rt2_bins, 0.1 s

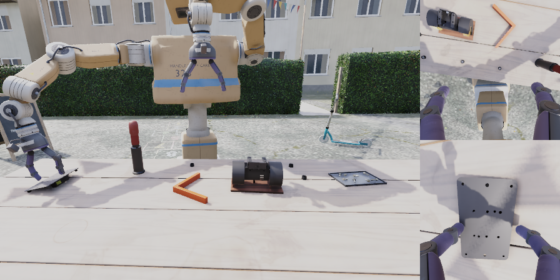R 363 -564 38, 6 25 -97, -23 -94 -26, 83, tips 0 -50 146, 0 49 146. L 347 -3 320, 0 0 -100, 0 -100 0, 126, tips 0 75 146, 0 -74 147. Base. Camera 1156 -86 366, -95 12 -28, 13 99 -2

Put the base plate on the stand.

0 128 128 126 123 129 128 87 128 128 128 128 128 128 128 128 128 128 128 128 0 128 128 128 128 128 128 128 128 128
